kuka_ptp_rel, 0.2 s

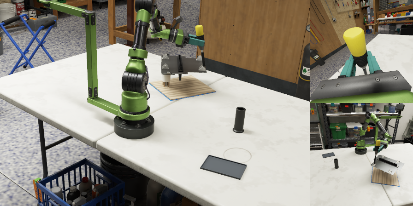R joints -26 21 3 109 -115 88 -76, 486 22 1033, 64 -74 -20, -76 -65 -2, 35. Camera -1131 -1054 1618, 69 58 -43, 65 -76 3

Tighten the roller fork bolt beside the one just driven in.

PTP_REL {A1 -0.30, A2 0.80, A3 -0.14, A4 0.62, A5 -1.07, A6 0.64, A7 1.43}
GRIP(24.7)
